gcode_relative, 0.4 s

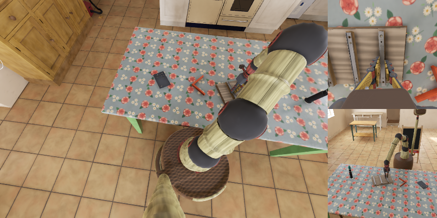R 352 -486 814, 0 0 -100, 8 100 0, 14. Base. Camera 31 167 1623, 38 -13 -91, -31 -95 0

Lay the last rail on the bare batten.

G91 G1 X0.5 Y-0.1 Z-2.5 A0.0 B0.0 C0.0 S0.3
